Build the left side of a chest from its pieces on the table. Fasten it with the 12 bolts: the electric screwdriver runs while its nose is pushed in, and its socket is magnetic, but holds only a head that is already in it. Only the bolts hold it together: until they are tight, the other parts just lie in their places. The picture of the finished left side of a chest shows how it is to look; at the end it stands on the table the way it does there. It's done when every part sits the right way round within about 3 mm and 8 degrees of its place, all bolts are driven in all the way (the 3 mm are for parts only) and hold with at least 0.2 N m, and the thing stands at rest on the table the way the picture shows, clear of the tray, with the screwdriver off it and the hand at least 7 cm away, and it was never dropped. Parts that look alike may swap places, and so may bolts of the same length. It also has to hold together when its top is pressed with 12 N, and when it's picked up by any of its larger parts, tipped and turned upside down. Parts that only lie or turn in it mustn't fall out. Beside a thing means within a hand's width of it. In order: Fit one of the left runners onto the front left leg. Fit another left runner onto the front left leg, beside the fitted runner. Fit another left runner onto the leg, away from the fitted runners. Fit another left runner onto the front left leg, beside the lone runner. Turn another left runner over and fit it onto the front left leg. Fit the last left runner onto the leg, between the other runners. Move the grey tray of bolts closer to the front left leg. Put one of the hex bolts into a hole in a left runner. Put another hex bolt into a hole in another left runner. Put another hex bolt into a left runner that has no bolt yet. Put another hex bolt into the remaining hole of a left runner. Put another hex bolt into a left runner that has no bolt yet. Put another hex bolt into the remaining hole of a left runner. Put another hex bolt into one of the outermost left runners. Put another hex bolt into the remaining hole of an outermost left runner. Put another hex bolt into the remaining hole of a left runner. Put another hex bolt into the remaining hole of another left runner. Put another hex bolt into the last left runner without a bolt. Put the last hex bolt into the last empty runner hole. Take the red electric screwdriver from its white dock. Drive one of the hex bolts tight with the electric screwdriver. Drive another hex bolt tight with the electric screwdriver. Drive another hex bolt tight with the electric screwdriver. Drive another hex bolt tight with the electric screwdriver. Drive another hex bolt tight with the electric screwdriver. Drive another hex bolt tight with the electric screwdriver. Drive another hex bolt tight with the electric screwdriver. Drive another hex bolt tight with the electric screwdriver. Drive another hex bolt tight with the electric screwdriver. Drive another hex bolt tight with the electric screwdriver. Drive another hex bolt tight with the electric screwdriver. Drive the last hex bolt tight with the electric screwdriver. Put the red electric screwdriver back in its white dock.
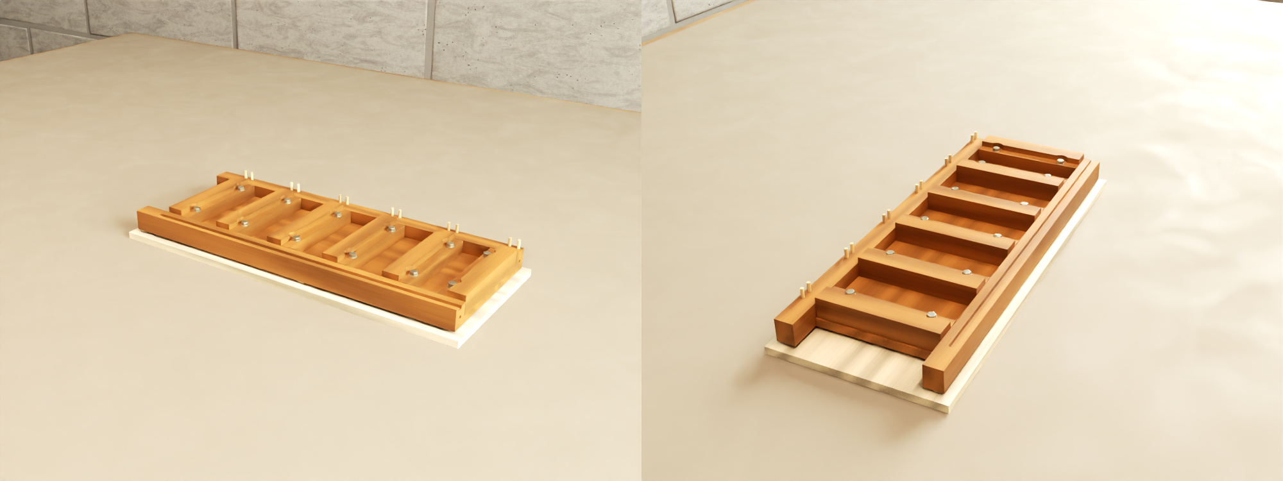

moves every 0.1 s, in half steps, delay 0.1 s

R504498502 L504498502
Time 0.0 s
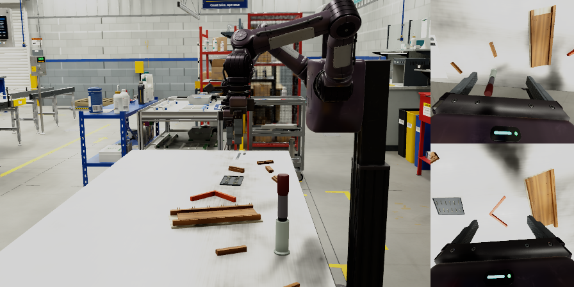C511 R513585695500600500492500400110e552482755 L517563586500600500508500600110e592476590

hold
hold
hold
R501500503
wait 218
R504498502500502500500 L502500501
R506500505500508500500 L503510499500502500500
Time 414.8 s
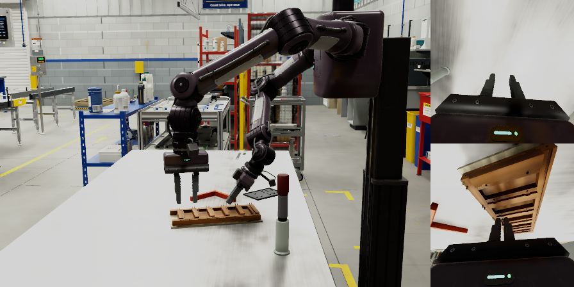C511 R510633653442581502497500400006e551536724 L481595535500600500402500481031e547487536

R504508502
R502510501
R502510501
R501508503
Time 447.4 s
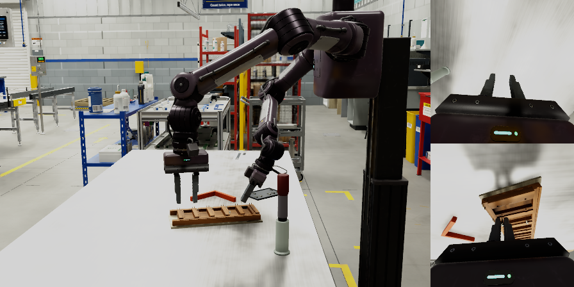C511 R524633655451587501497499400006e559541732 L481594536500600500402500481031e547487536

hold
hold
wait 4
R502500501
R502502501
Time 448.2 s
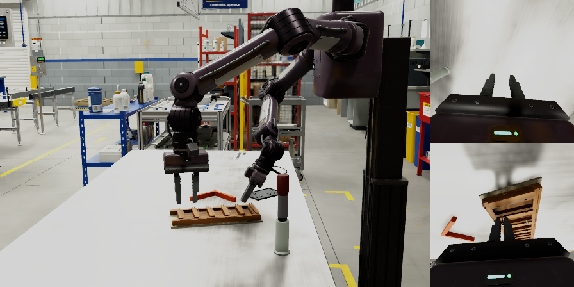C511 R524633655451587501497499400006e559541732 L481594535500600500402500481031e547487536

R501506503
R501508503
R502510501
R502510501
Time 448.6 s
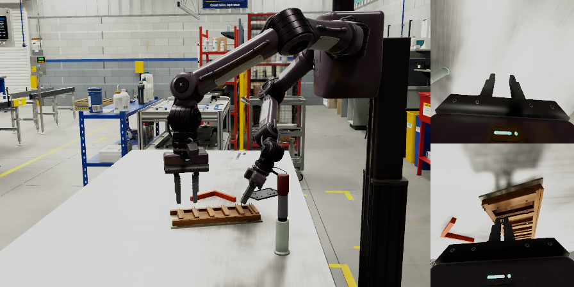C511 R523634655451587501497499400006e559541732 L481594535500600500402500481031e547487536

hold
R501502503
hold
R500500500
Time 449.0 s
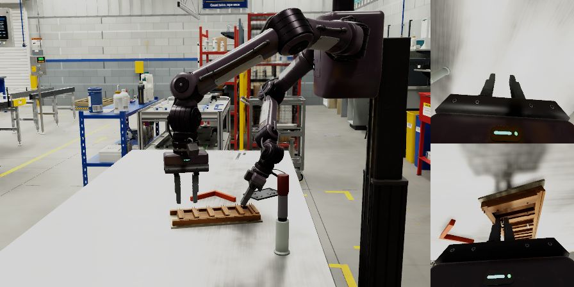C511 R523636655451587501497499400006e559541731 L481595535500600500402500481031e547487536

hold
R503500499
hold
R504502502
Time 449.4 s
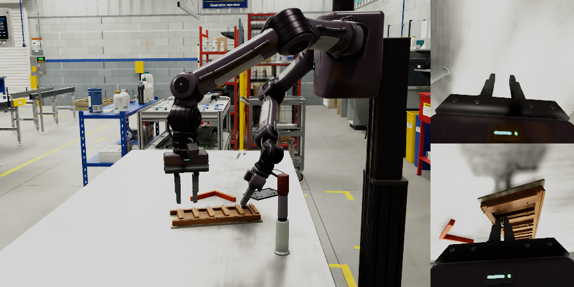C511 R523636655451587501497499400006e559541730 L481594535500600500402500481031e547487536

hold
hold
hold
hold
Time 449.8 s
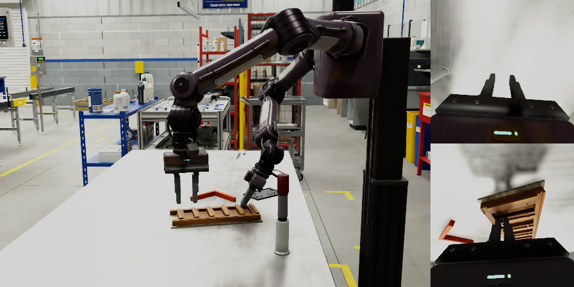C511 R523636655451587501497499400006e558541730 L481595535500600500402500481031e547487536

hold
hold
R502504501
R502508501
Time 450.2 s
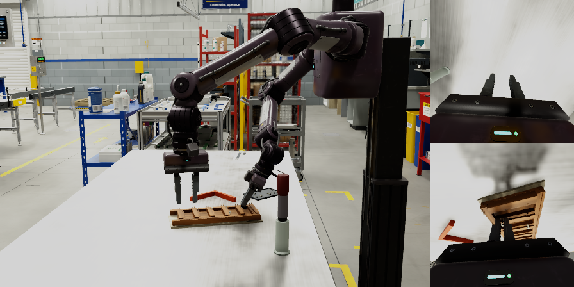C511 R523636655451587501497499400006e558541730 L481594535500600500402500481031e547487536

R504508502
R504504502500500500514
R502502501499500502505
hold
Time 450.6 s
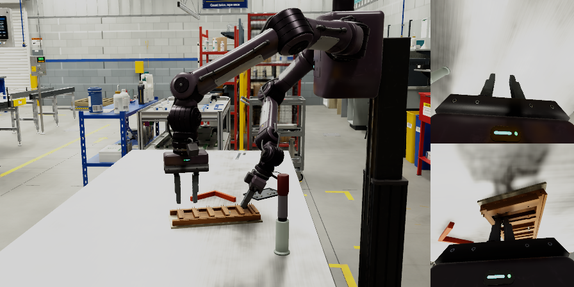C511 R523638655451587501497499400006e558542730 L481595535500600500402500481031e547487536

hold
hold
hold
hold
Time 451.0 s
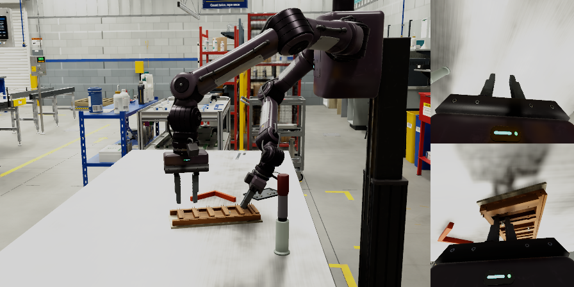C511 R523638655451587500497499400011e558542729 L481594535500600500402500481031e547487536

hold
hold
hold
hold
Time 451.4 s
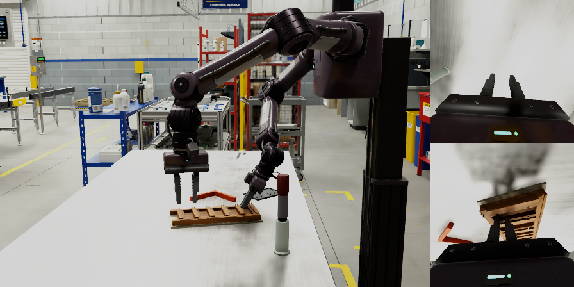C511 R523638655451587500497499400011e558542730 L481594535500600500402500481031e547487536

hold
hold
hold
hold
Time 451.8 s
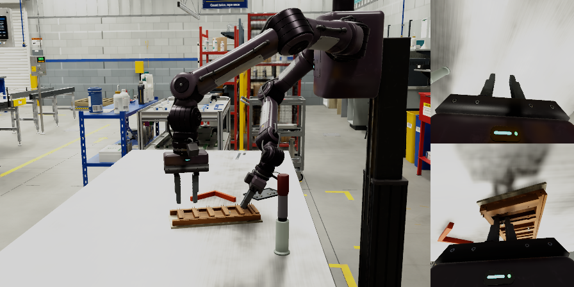C511 R523638655451587500497499400011e558541730 L481595535500600500402500481031e547487536

hold
hold
hold
hold
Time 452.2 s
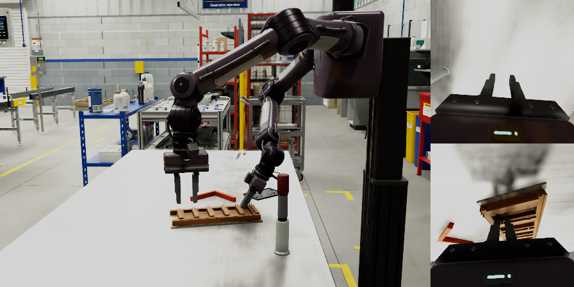C511 R523638655451587500497499400011e558541730 L481594535500600500402500481031e547487536

hold
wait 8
R502496501
R502492501
R503488504
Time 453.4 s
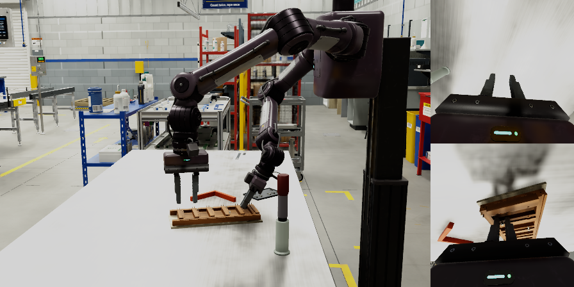C511 R523638655451587500497499400011e558541730 L481595535500600500402500481031e547487536

R502486505
R504484511495502496500
R508480520491506491500e515494529
R518482536487510485500
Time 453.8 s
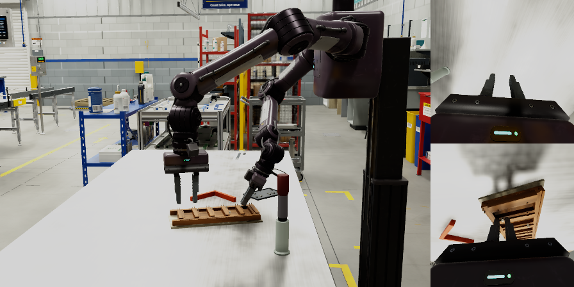C511 R524635655452588499496497400011e559541732 L481595535500600500402500481031e547487536

R528486547480514477500
R537492565474520467500e551486574
R544496579470524461500
R547500585467526457500
